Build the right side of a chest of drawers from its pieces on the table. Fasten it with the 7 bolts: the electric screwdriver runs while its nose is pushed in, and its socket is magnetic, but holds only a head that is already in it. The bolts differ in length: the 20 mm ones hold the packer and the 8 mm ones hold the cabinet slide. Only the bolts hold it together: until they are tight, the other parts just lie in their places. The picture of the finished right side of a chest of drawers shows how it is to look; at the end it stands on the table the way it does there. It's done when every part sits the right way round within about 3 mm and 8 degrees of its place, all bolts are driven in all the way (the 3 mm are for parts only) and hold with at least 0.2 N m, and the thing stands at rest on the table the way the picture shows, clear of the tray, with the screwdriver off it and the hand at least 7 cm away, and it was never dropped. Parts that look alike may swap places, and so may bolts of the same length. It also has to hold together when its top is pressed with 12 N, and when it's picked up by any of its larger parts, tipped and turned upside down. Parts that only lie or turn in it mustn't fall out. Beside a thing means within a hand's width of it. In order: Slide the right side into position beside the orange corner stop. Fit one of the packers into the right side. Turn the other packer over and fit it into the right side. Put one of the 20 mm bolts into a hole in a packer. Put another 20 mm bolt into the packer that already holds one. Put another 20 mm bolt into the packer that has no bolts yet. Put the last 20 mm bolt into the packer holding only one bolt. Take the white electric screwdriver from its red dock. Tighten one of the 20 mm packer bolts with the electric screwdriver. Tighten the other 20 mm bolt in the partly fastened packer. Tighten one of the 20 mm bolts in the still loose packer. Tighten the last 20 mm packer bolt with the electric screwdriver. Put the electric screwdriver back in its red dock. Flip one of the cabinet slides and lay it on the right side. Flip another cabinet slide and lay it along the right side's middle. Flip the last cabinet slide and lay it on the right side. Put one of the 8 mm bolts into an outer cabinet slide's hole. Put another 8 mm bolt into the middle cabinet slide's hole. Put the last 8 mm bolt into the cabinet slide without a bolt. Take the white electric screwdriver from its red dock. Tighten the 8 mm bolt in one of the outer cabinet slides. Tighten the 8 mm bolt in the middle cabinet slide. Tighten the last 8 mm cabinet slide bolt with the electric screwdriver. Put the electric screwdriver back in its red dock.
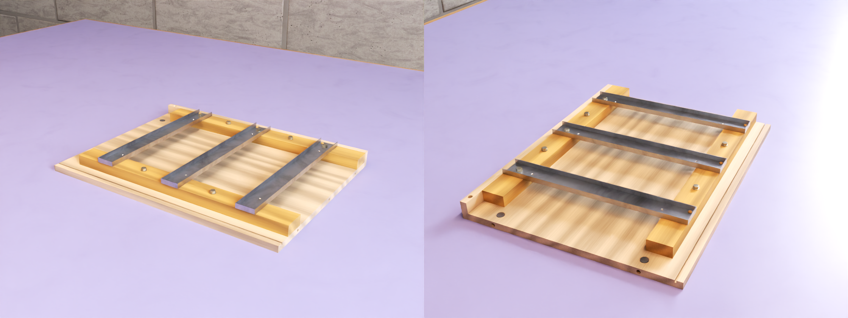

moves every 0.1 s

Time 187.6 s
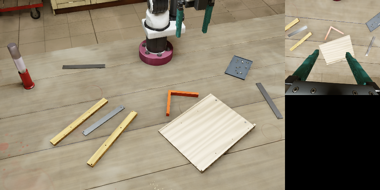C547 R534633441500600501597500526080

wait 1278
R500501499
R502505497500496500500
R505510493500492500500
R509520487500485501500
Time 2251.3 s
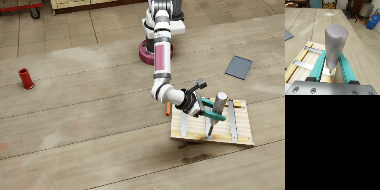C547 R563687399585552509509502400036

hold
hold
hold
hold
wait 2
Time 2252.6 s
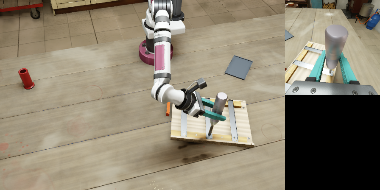C547 R563687399585552509509502400036

hold
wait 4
R500498499
R500497499
R500494500
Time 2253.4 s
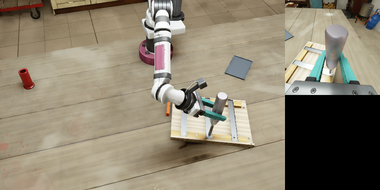C547 R564686399585552509509502400036

R500492501
R501490501500500501500
R504489500500500503500
R511493501499500509500
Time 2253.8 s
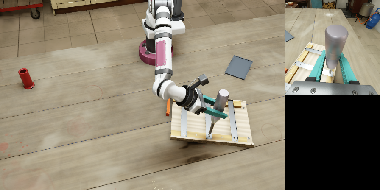C547 R564683399584554509509502400036

R519498501499500515500
R528506502498499521500
R532511502498500524500
R530515501498500522500
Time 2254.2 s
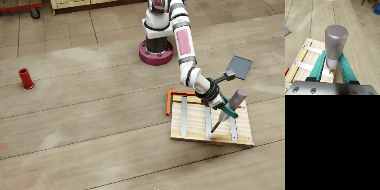C547 R573684400569572508509502400036

R524515500498500517500
R514512500498500510500
R506508500499501505500
R502503500
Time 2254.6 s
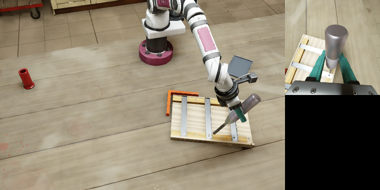C547 R581691400552585506508502400036

R501500500500500500500
R500499500
hold
hold
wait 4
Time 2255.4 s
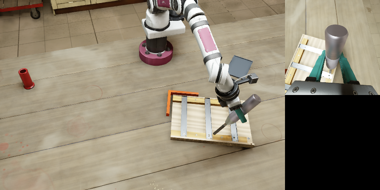C547 R582691400552585506508502400036

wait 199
R500498500
R500496500
R500494500
R500493500
R499491501499500499500
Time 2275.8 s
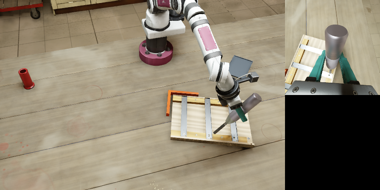C547 R582689400552585506508502400036

R498490503497499498500
R494490507494498496500
R490492511491497493500
R485494517487496489500
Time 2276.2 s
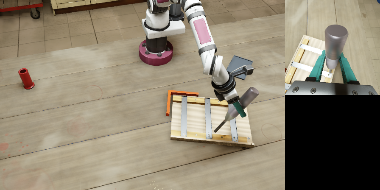C547 R580686402556583501510495401036

R482496521484495487500
R480500523483495486500
R481503522484495487500
R485505518487496489500
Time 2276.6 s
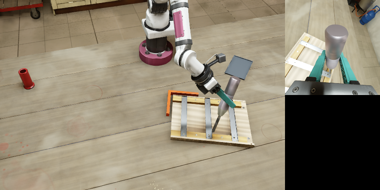C547 R573685411571569487512469406036

R489506514491497491500
R494507509494498494500
R496505505
R498502502
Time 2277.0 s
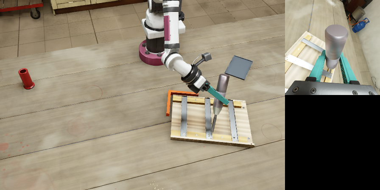C547 R569688416579558481511456411036

R500500500500500500500
hold
R500499500
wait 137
R499500500
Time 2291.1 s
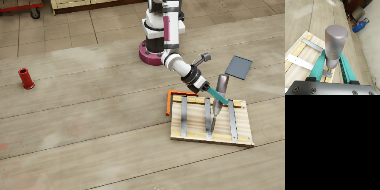C547 R569688416579558481511456411036

R497502500499500499500
R495503500
R494504499500499499500
R495503499
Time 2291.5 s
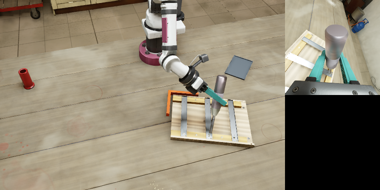C547 R567690416580557481511455411036

R496501498
R498500499
hold
hold
hold
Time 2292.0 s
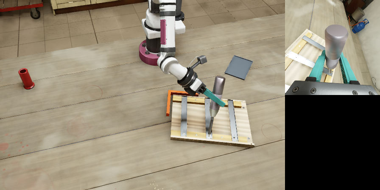C547 R566690415580557481512455411036

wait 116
R499500500
R500501500
R500501499
hold
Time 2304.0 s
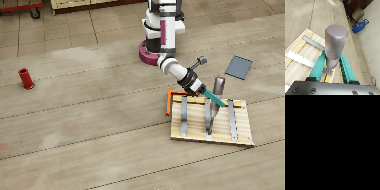C547 R566691415580557481512455411036

hold
hold
hold
hold
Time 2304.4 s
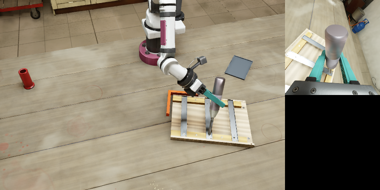C547 R566691415580557481512455411036

hold
hold
hold
hold
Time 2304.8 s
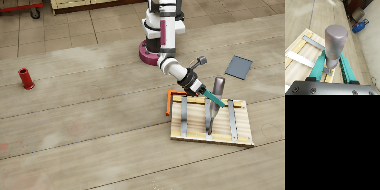C547 R566691415580557481512455411036

hold
hold
hold
hold
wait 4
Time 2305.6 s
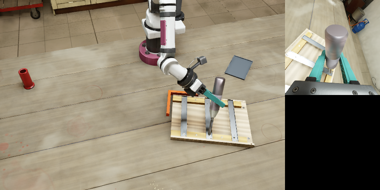C547 R566691415580557481512455411036

hold
hold
hold
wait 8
R500500500
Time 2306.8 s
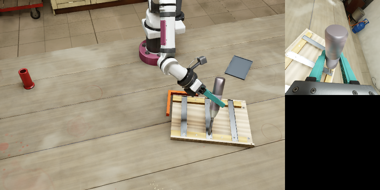C547 R566691415580557481512455411036

R500501499
hold
hold
hold
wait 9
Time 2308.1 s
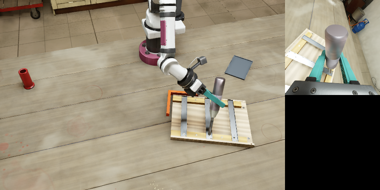C547 R566691415580557481512455411036

hold
hold
hold
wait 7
R499500499
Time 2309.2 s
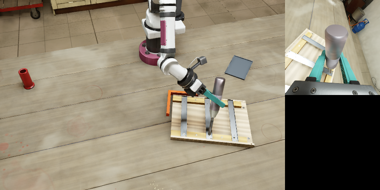C547 R566691415580557482512455411036

R499498497502500500500
R498497494505500499500
R498495490509500498500
R497494487512500497500
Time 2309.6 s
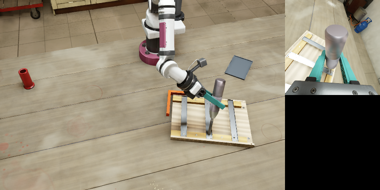C547 R566690412581558488511464407036

R497493484513500497500
R497494484513501497500
R497495483513501497500
R497496483513501497500
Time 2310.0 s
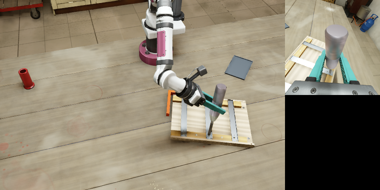C547 R564687405583556500510484402036

R497497482513501497500
R497498483511501497500
R498498487508500497500
R499499492505501498500
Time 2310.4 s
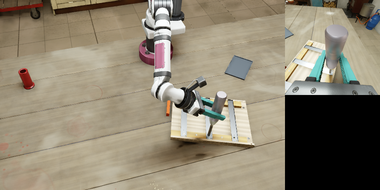C547 R563687400585553509510500401036

hold
hold
hold
hold
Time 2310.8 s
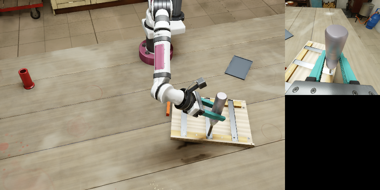C547 R563687399585553508509501400036

hold
hold
hold
hold
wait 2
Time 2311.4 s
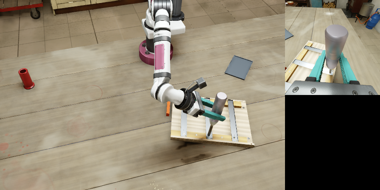C547 R563687399585553508509501400036

hold
hold
hold
hold
hold
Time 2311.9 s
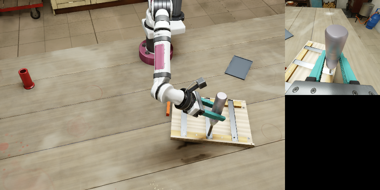C547 R563687399585553508509501400036

hold
hold
hold
hold
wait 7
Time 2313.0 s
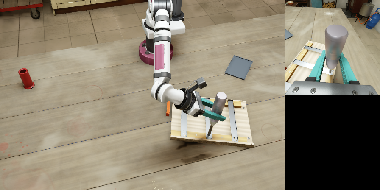C547 R563687399585553508509501400036

hold
hold
hold
hold
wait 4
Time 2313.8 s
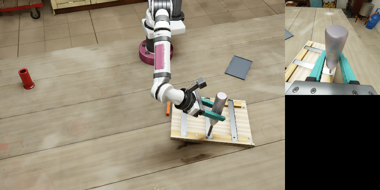C547 R563687399585553508509501400036

hold
hold
hold
hold
hold
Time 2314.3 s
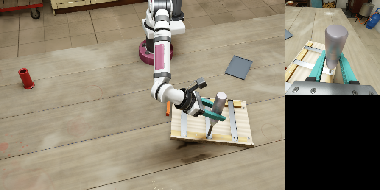C547 R563687399585553508509501400036

hold
hold
hold
hold
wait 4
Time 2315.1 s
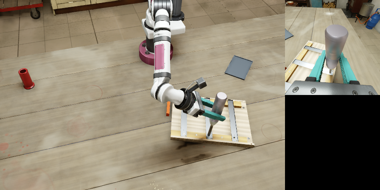C547 R563687399585553508509501400036

hold
hold
hold
hold
hold
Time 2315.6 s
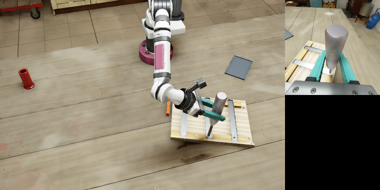C547 R563687399585553508509501400036

hold
hold
hold
hold
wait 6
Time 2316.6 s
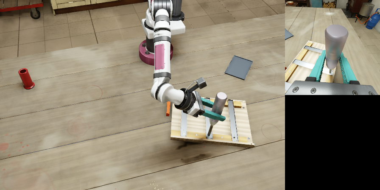C547 R563687399585553508509501400036

hold
hold
hold
hold
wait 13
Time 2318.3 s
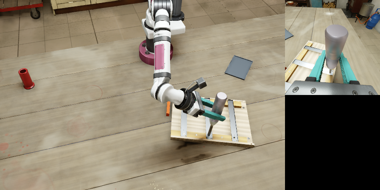C547 R563687399585552508509501400036

hold
hold
hold
hold
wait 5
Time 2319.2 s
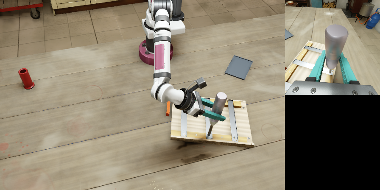C547 R563687399585552508509501400036

hold
hold
hold
hold
hold
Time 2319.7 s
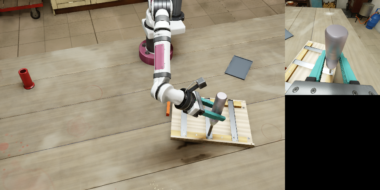C547 R563687399585552508509501400036

hold
hold
hold
hold
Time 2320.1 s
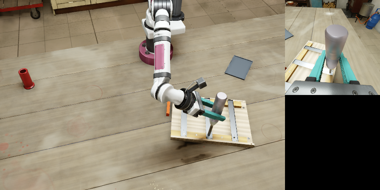C547 R563687399585552508509501400036

hold
hold
hold
hold
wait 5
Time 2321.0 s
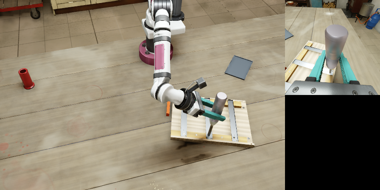C547 R563687399585552508509501400036

hold
hold
hold
hold
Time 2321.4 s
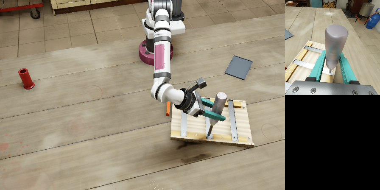C547 R563687399585552508509501400036

hold
hold
hold
hold
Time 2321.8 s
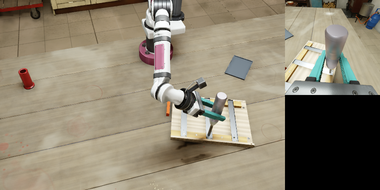C547 R563687399585552508509501400036

hold
hold
hold
hold
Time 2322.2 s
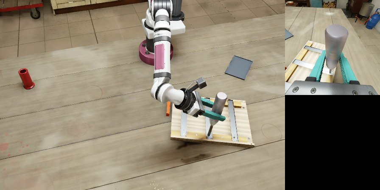C547 R563687399585552508509501400036

hold
hold
hold
hold
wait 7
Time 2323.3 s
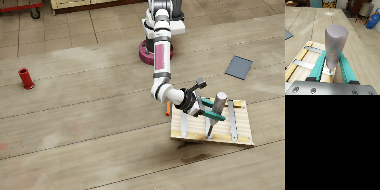C547 R563687399585552508509501400036

R501499498500500500500
hold
hold
hold
hold
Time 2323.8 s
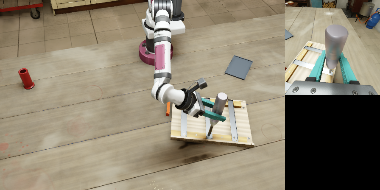C547 R563687399585553509509502400036

hold
hold
hold
hold
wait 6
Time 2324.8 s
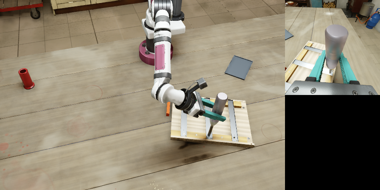C547 R563687399585553509509502400036

hold
hold
hold
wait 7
R501499499500500500500
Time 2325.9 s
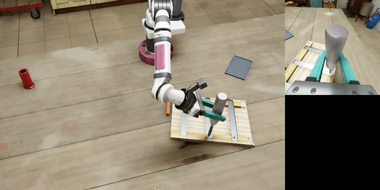C547 R563687399585553509509502400036

hold
hold
hold
hold
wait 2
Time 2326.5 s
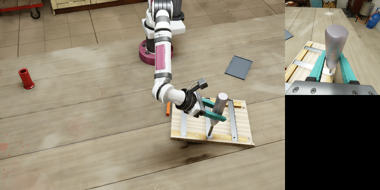C547 R564686399584553509509502400036

hold
hold
hold
hold
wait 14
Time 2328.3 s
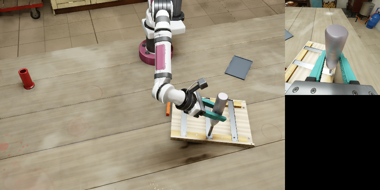C547 R564686399584553509509502400036

hold
hold
hold
hold
hold
